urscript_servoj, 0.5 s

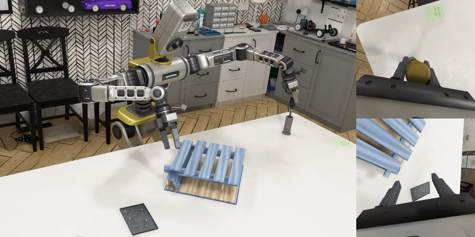R joints 115 74 -104 111 -103 75 -38, 492 -365 204, 52 -9 -85, 83 -21 52, 75. L joints 119 60 -118 73 -96 78 -124, 547 502 204, 30 29 -91, 70 -72 0, 36. Torso joints 314. Base. Camera 1391 -1341 944, -61 67 -42, 72 69 7
servoj([2.0026, 1.2884, -1.8162, 1.9345, -1.8037, 1.3090, -0.6573]) # right
rq_move(81) # right
servoj([2.0741, 1.0475, -2.0515, 1.2730, -1.6821, 1.3600, -2.1668]) # left
rq_move(171) # left
set_torso([0.314])
set_base([0.000, 0.000, 0.0000])

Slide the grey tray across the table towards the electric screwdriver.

servoj([1.8626, 1.3989, -1.8139, 1.7127, -1.8254, 1.1618, -0.0508]) # right
rq_move(25) # right
servoj([2.1894, 1.0140, -2.0485, 1.2148, -1.6272, 1.4570, -2.2359]) # left
rq_move(194) # left
set_torso([0.313])
set_base([0.000, 0.000, 0.0002])
